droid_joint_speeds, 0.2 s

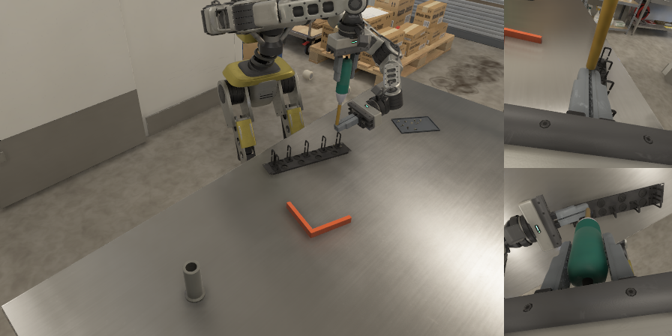R joints 109 4 -89 58 -75 102 56, 507 1 1066, 0 0 -100, 0 -100 0, 36. L joints 52 34 -63 78 -47 51 -82, 506 12 888, 4 -97 -25, -100 -4 0, 2. Torso joints 361. Base. Camera 1400 -678 1590, -72 32 -62, 40 92 0

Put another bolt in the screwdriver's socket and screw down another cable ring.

[-0.01, 0.01, 0.00, 0.01, 0.00, -0.01, 0.00, 0.76, -0.10, -0.04, 0.10, -0.08, 0.10, 0.05, -0.17, 1.00, 0.000, 0.000, 0.000, 0.00]
